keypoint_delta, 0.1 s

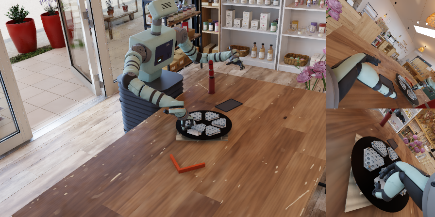R 66 968 1515, -3 100 -3, 71 4 71, 8, tips 15 25 90, 15 54 92, 5 37 62. L 416 852 2083, -60 3 -80, -80 -10 59, 81, tips 13 10 103, 18 -88 105, 4 -90 106. Base. Camera 1007, -3 48 88, 100 7 0

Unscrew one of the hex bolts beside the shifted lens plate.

R501501499490499505505499499t500500500i500500500m500500500 L500500500500500500500500500t500499500i500499500m500500500 B500500500
